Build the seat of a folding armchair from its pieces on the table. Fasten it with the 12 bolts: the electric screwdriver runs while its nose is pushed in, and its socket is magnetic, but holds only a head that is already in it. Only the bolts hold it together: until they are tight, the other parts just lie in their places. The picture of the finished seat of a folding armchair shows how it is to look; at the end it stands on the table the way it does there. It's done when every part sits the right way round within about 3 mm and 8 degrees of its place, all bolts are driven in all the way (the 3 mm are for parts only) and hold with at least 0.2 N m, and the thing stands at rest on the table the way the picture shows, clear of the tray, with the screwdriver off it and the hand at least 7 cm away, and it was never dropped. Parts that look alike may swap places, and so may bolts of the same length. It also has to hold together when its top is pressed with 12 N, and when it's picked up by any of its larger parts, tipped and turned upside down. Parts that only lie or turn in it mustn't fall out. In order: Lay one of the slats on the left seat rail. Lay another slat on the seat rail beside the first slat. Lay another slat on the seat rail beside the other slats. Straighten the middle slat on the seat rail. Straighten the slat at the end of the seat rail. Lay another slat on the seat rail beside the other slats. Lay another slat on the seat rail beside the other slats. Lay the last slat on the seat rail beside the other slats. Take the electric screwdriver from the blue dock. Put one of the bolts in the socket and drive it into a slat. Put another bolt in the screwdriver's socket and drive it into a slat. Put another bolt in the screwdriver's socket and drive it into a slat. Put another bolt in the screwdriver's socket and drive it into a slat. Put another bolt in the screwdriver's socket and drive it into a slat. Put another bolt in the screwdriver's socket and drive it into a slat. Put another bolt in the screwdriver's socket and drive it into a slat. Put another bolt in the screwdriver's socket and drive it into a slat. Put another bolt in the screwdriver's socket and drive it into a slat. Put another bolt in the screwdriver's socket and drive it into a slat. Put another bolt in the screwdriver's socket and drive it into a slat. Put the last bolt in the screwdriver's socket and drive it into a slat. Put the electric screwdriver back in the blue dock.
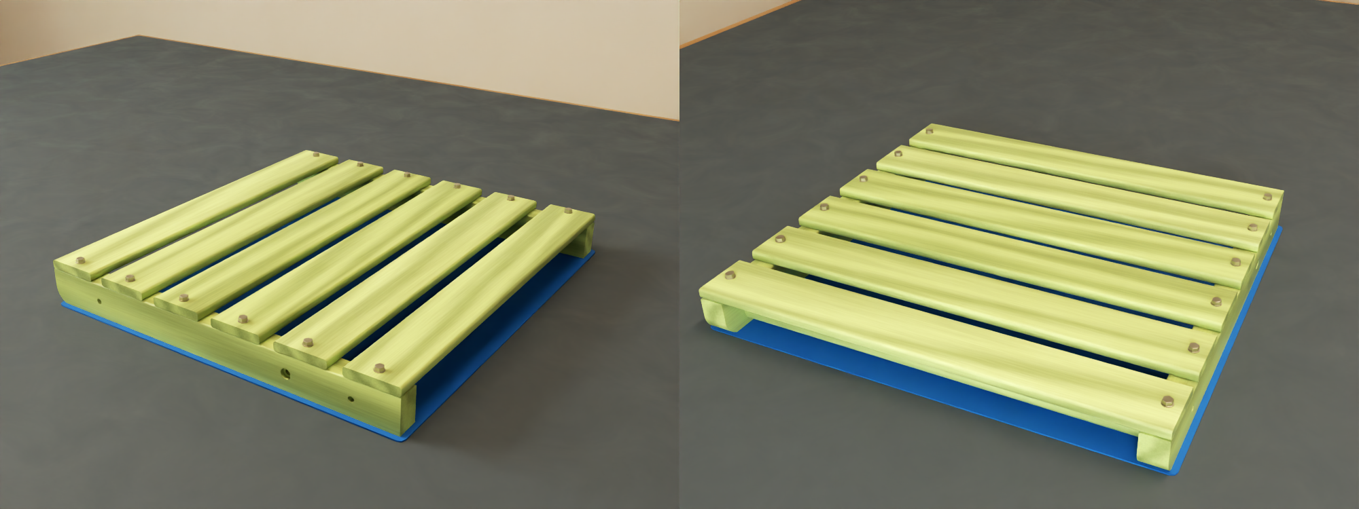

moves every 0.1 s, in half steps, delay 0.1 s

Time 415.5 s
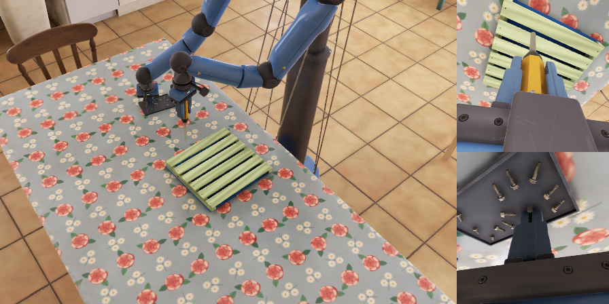C547 R416849650495593538401499489002e478748653 L464787563500600500559501581029e540749576

hold
hold
hold
hold
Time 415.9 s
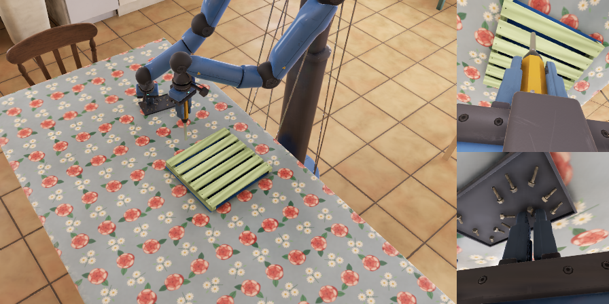C547 R416849649495593537401499489010e479749653 L464787563500600500559501581029e540749576

hold
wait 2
R502500501498500499500
R502502501491500498500
R502502501484500498500
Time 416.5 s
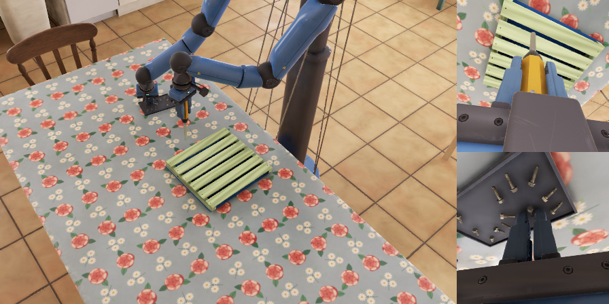C547 R416849649496593536401500489010e479749654 L464787563500600500559501581029e540749576

R500504500477500498500
R500504500472500497500
R501504498470500497500
R501502498470500497500
